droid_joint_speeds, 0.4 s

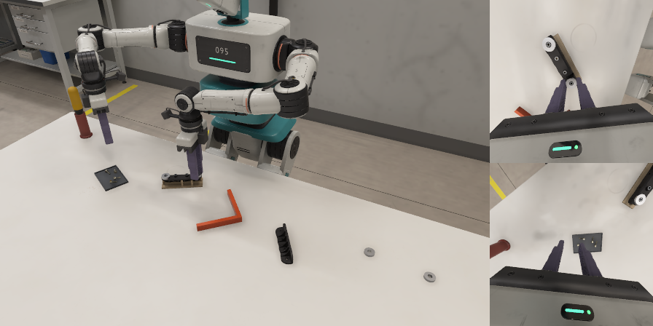R joints 93 57 -88 106 -87 94 -92, 447 -278 122, 0 0 -100, 63 78 0, 38. L joints 92 20 -99 105 -92 82 7, 398 37 46, 2 1 -100, -98 -20 -2, 26. Torso joints 281. Base. Camera 1188 650 799, -71 -39 -59, -47 88 -2

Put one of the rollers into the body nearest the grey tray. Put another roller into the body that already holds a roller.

[0.00, 0.00, 0.00, 0.00, 0.00, 0.00, 0.00, 0.70, 0.01, -0.01, 0.00, 0.01, -0.01, 0.00, 0.02, 0.70, 0.000, 0.000, 0.000, 0.000]
